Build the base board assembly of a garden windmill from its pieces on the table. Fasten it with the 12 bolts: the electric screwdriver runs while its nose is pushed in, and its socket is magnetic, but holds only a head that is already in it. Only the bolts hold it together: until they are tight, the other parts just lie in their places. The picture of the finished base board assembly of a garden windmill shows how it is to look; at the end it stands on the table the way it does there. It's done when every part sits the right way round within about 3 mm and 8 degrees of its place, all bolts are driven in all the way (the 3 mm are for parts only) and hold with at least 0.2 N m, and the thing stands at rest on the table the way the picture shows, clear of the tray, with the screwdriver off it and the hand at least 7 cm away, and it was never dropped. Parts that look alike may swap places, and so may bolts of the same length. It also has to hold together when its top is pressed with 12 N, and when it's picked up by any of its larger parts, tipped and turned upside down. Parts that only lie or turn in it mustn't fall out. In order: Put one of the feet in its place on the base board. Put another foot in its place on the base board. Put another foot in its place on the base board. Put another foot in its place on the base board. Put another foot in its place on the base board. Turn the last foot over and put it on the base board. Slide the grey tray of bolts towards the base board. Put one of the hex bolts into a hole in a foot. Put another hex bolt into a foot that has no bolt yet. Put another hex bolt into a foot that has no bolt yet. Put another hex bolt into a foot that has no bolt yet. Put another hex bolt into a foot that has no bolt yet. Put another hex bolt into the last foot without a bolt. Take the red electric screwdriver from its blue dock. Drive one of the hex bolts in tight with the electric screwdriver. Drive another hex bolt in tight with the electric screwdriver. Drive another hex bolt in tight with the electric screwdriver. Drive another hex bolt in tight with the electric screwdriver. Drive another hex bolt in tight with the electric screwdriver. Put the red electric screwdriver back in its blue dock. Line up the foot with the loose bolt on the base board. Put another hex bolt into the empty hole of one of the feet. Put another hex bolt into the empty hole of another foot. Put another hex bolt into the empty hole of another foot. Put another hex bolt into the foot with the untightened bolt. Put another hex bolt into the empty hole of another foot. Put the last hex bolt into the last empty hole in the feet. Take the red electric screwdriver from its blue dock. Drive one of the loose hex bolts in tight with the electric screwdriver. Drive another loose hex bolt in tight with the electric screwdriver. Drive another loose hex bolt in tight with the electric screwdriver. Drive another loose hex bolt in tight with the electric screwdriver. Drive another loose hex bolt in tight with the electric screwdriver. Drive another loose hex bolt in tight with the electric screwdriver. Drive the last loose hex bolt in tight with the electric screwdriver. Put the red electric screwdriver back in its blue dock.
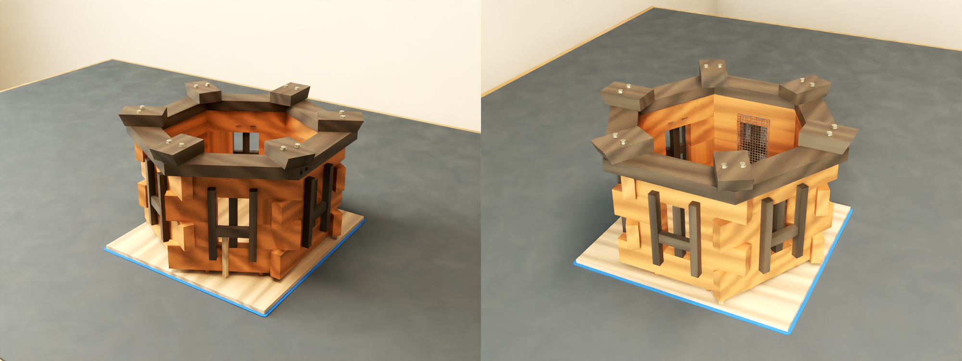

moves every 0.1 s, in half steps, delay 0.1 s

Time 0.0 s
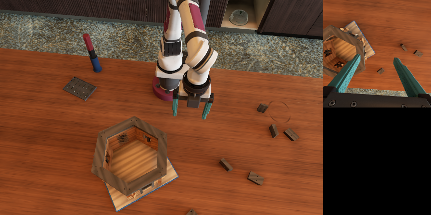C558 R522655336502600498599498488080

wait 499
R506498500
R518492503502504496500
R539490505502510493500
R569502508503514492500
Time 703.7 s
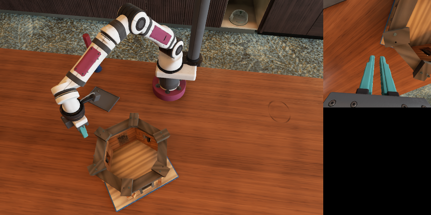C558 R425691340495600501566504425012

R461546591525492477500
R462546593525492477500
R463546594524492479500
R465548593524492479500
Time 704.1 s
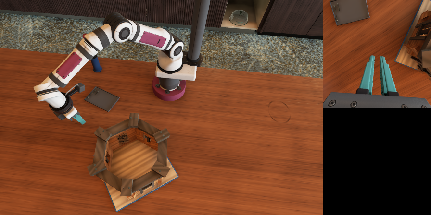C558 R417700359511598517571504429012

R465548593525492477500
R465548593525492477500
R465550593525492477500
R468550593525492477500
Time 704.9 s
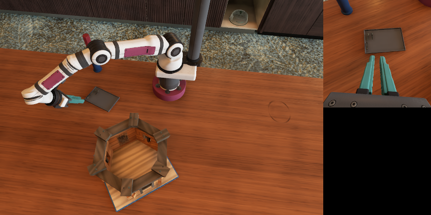C558 R406719394536580547579501438012

R491534556518494484500
R498528537515496490500
R500516518510496494500
hold
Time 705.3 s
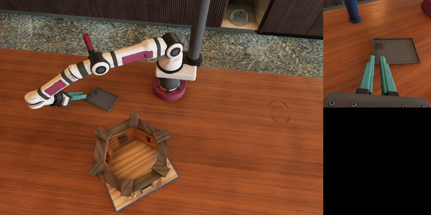C558 R405726405543570557581499441012

hold
hold
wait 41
R500502503
R505508509500498500500
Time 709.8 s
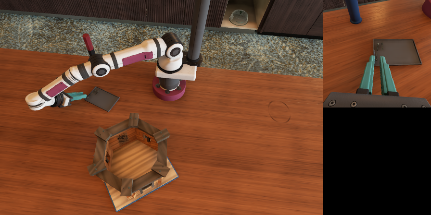C558 R405726405542569558581499442012

R508514515500494500500
R510518515500494500500
R508520512500494500500
R507518507
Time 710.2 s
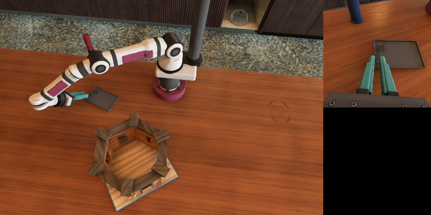C558 R407729407541569559583499444012

R503516503
R501514501
R501512501500498500500
R501508499500494500500
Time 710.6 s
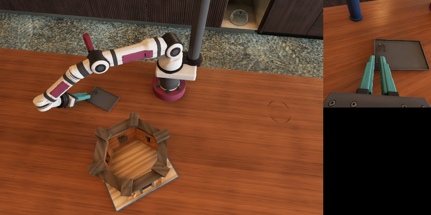C558 R408733409540569560584499445012

R503504497499490501500
R503502497499482501500
R506502498500476500500
R507502496500474500500
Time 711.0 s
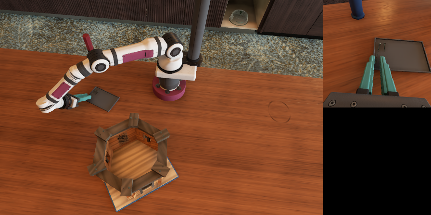C558 R408734408533570564589500454012

R507502496499474499500
R506500498499476499500
R507500496500476500500
R509500498500474500500
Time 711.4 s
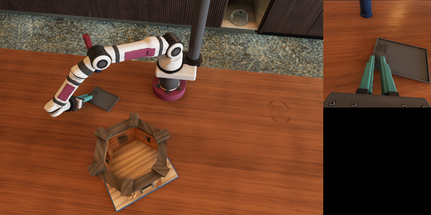C558 R410734408523570568595499469012

R509500498500474500500
R506498500500478500500
R504498499500480500500
R504500499500484497500
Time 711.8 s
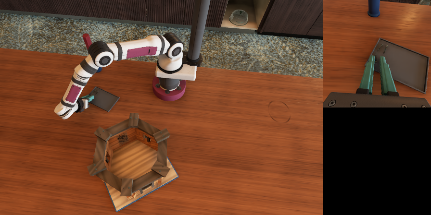C558 R412734408510570571599500487012

R504500499500486497500
R503500500500492500500
hold
R500500500500500500500
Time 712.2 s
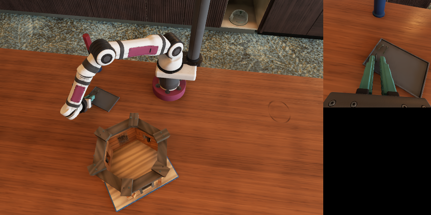C558 R413734408503569572600499497012

hold
hold
hold
hold
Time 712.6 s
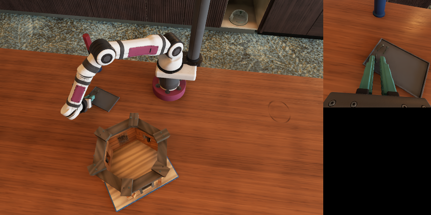C558 R413734408503569572600499497012

hold
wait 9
R500498500506498500500
R497498500514496501500
R497498500517496501500
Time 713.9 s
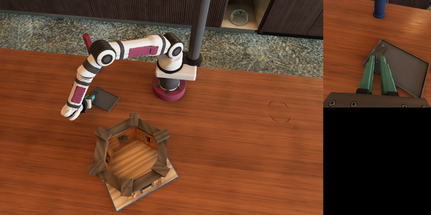C558 R413734408502567574600499497012

R497500500517496501500
R497502500513496499500
R499506501507498499500
R499506501503498500500
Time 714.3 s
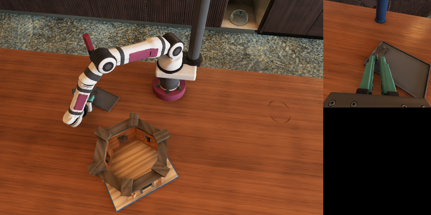C558 R412734408500559580600499500012

R500506500
R500504500
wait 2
R501502501500500500488
hold
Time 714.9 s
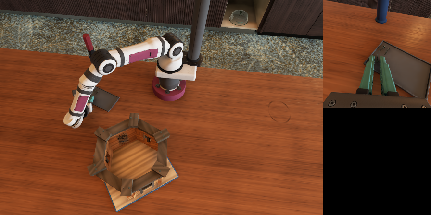C558 R412735408500558581600500501012

hold
hold
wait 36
R500500500
R500486500496502501500
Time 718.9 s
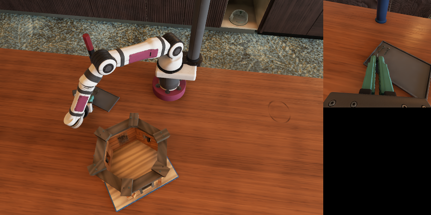C558 R412735408500558581600500501006

R506468498494506505500
R518452490488514511500
R530442479484520515500
R542436468481524517500
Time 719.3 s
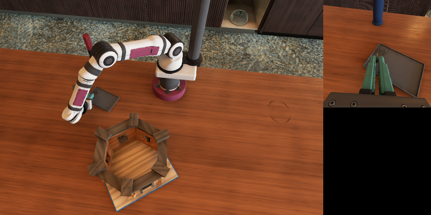C558 R414727407501564577600505495006

R551436461479524519500
R557438452479526519500
R558440445479526519500
R557442441479526519500
